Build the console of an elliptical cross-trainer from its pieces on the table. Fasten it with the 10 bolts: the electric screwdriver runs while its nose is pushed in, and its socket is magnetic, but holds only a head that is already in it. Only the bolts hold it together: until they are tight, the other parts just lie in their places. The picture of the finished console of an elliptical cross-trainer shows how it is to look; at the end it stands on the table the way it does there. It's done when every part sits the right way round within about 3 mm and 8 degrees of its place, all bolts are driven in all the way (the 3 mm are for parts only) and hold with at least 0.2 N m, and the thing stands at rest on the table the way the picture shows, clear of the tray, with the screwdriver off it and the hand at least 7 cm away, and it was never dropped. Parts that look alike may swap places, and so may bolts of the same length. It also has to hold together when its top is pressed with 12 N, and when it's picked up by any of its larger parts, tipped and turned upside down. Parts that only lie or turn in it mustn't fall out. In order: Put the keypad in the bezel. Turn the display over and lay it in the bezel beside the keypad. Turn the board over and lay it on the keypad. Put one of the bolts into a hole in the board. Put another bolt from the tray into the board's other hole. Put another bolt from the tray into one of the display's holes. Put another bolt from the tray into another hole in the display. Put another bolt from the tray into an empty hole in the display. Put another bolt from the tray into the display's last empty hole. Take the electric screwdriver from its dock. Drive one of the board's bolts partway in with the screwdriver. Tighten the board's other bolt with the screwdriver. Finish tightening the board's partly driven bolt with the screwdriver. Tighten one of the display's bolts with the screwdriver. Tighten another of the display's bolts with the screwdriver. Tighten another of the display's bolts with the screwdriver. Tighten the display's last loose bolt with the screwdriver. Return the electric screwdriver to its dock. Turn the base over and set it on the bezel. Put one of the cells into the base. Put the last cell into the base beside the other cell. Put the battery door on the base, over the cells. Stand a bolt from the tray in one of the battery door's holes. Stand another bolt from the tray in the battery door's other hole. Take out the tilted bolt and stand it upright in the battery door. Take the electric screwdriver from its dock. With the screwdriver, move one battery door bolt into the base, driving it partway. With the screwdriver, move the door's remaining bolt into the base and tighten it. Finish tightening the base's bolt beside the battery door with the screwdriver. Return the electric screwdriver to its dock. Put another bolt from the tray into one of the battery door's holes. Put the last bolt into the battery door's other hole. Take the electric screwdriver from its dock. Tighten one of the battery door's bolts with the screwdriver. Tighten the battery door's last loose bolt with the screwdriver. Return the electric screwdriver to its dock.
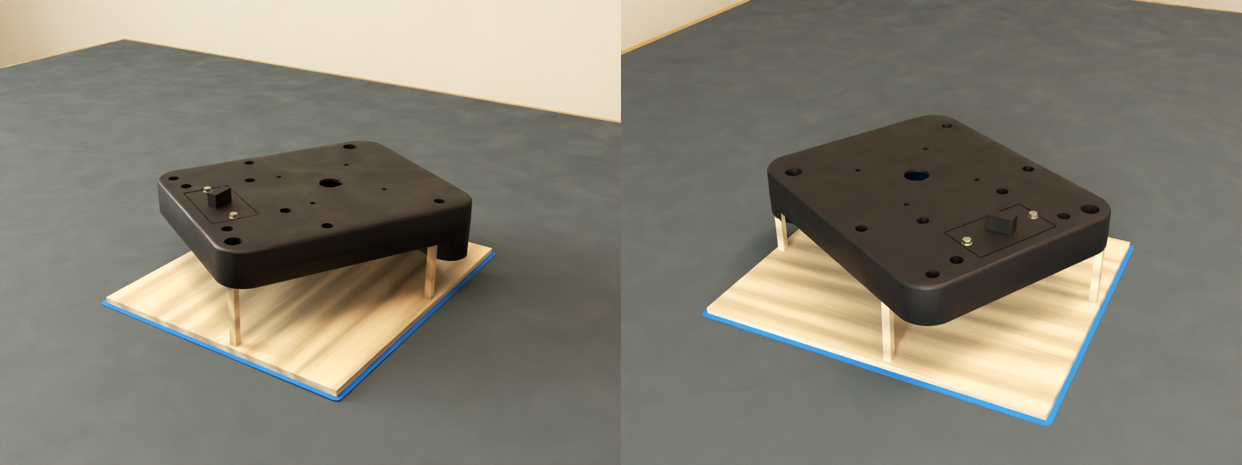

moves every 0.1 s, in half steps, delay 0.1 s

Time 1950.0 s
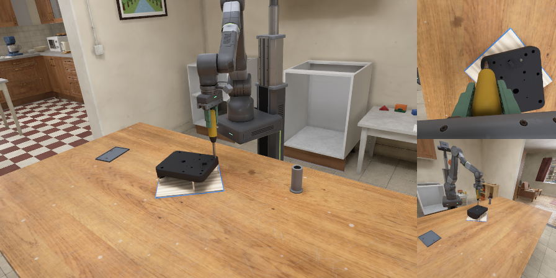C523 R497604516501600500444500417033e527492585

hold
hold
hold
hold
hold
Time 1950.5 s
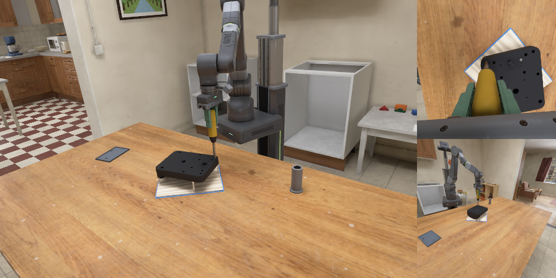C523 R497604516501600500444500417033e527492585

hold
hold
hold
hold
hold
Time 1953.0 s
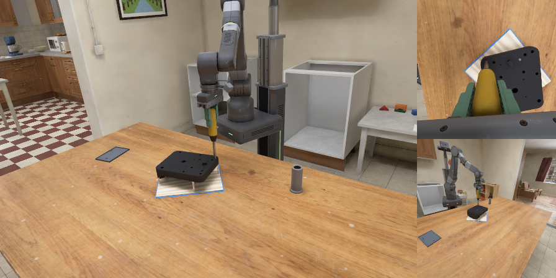C523 R497603516501600500444500417033e528492586

hold
hold
hold
hold
hold
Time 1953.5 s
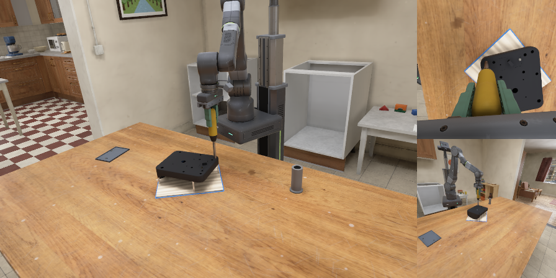C523 R497603516501600500444500417033e528492586

hold
hold
hold
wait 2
R500498502
R500506502
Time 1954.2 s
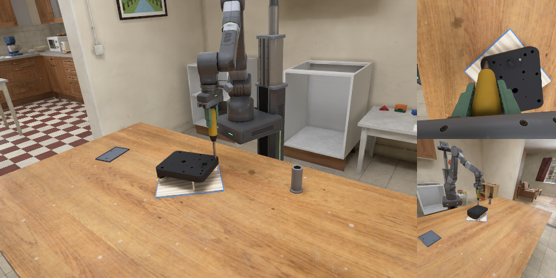C523 R497603516501600500444500417033e528492586

R500508500
R500504500
hold
hold
hold
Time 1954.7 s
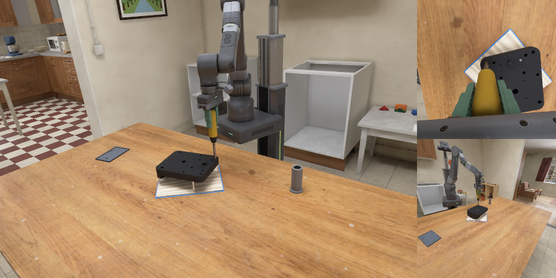C523 R497604516501600500444501417033e527492585

hold
hold
hold
hold
hold
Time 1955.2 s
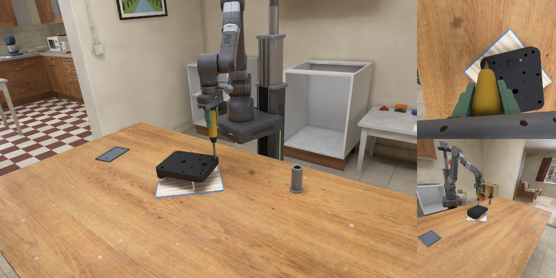C523 R497604516501600500444501417033e527492585

hold
hold
hold
hold
hold
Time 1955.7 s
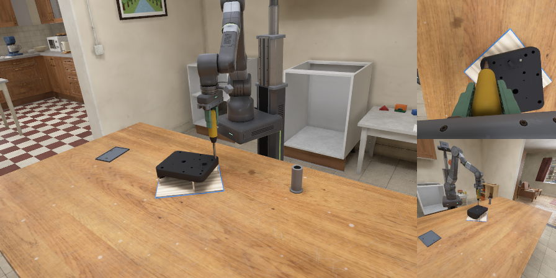C523 R497604516501600500444501417033e527492585

R500500502
hold
hold
hold
hold
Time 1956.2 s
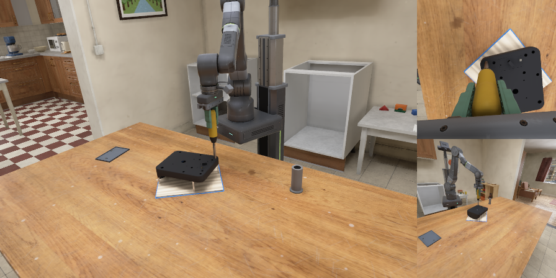C523 R497604516501600500444500417033e527492585

hold
hold
hold
hold
hold
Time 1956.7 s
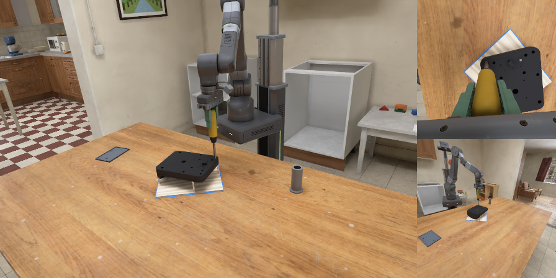C523 R497604516501600500444500417033e527492585

hold
hold
hold
hold
hold
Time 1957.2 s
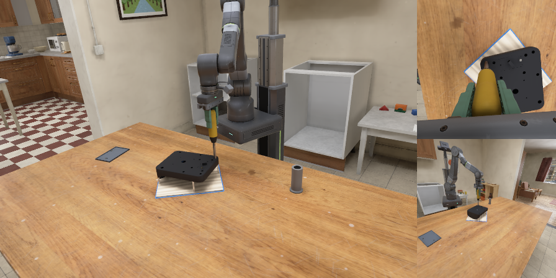C523 R497604516501600500444500417033e527492585

hold
hold
R500498502
hold
hold
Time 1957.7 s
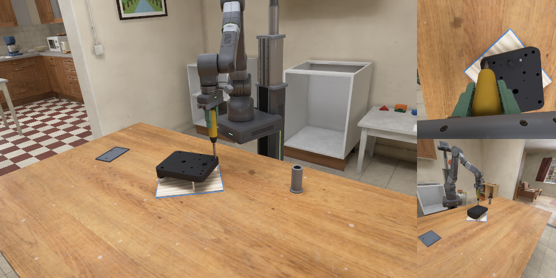C523 R497604516501600500444500417033e527492585

hold
hold
hold
hold
hold
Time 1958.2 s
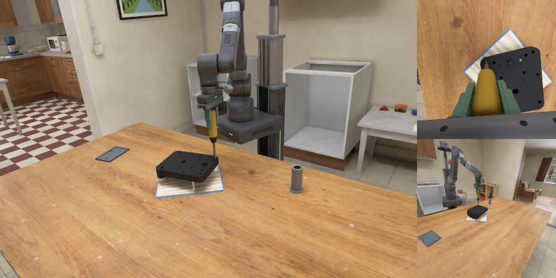C523 R497604516501600500444500417033e527492585

hold
hold
hold
hold
hold
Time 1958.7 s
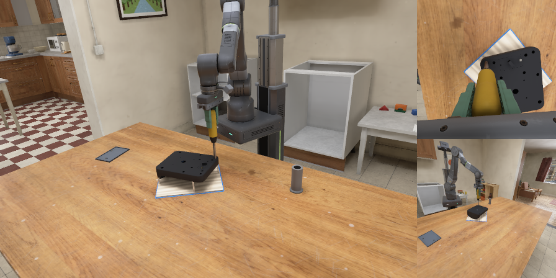C523 R497604516501600500444500417033e527492585

hold
hold
hold
R499498504
hold
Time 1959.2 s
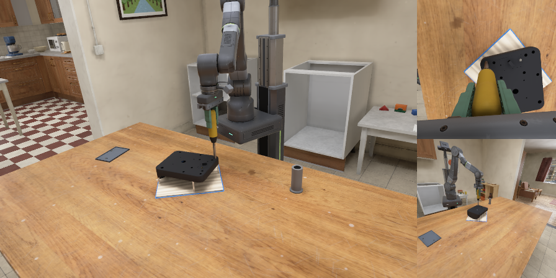C523 R497604516501600500444500417033e527492585

hold
hold
hold
hold
hold
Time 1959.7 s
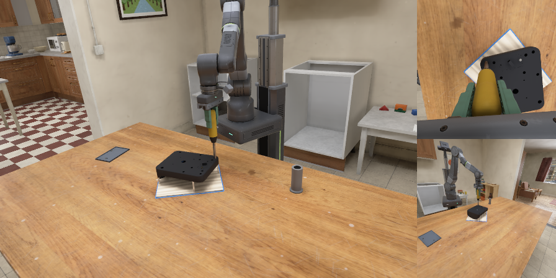C523 R497604516501600500444500417033e527492585

hold
hold
hold
hold
hold
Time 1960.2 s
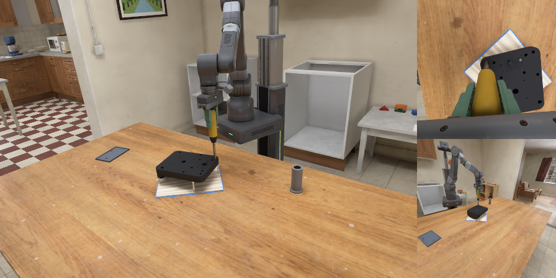C523 R497604516501600500444500417033e527492585

hold
hold
hold
hold
R499500504
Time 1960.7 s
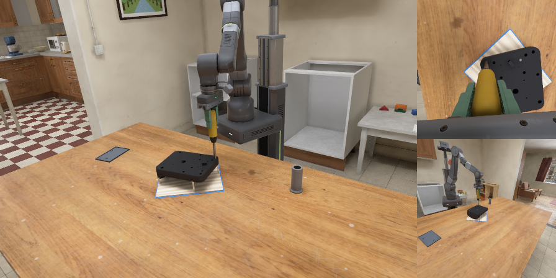C523 R497604516501600500444500417033e527492585

hold
hold
hold
R499500504
R499500506
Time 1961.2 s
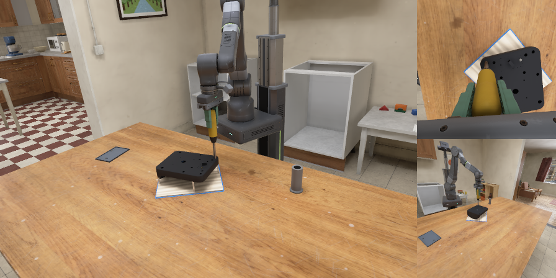C523 R497604516501600500444500417033e527492585

R497502506
hold
R498500502
R498500500
R500500500
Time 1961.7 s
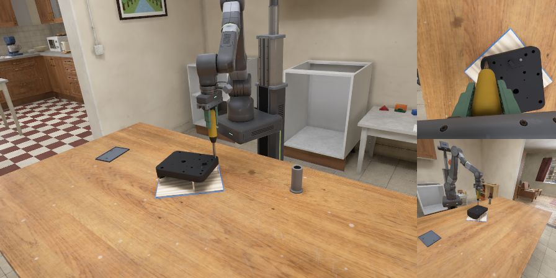C523 R497604516501600500444500417033e527492585

hold
R502500502
R502500502
hold
R500498502
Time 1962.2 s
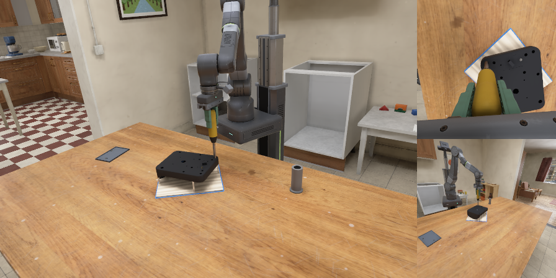C523 R497604516501600500444500417033e527492585

hold
hold
hold
hold
hold
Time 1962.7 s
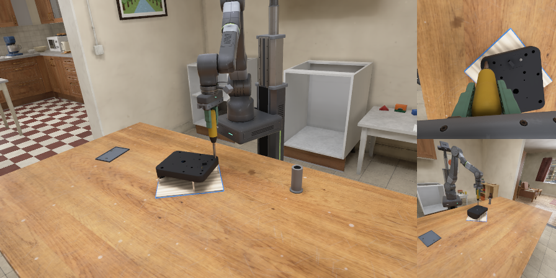C523 R497604516501600500444500417033e527492585

hold
hold
hold
hold
hold
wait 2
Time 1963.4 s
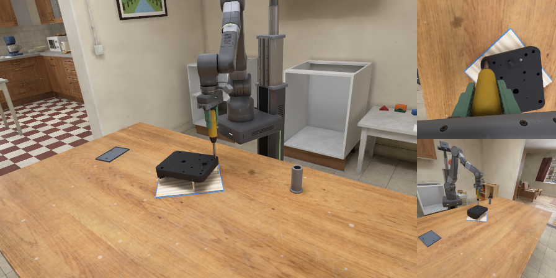C523 R497604516501600500444500417033e527492585

hold
hold
hold
hold
hold
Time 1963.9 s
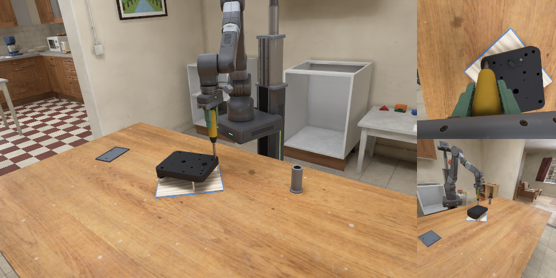C523 R497604516501600500444500417033e527492585

hold
hold
hold
R500500502
R500504502
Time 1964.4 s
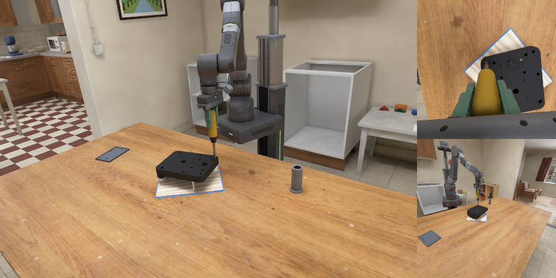C523 R497604516501600500444500417033e527492585

hold
R500506502
hold
R498506502
hold
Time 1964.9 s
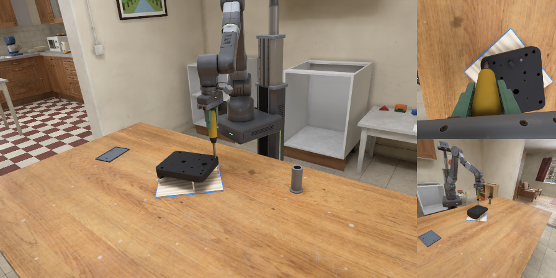C523 R497605516501600500444500417033e527492585

hold
hold
hold
hold
hold
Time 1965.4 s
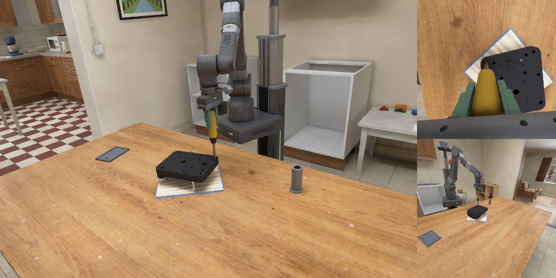C523 R497605516501600500444501417033e527492585

hold
hold
hold
R500504502500498502500
R500502502500496502500
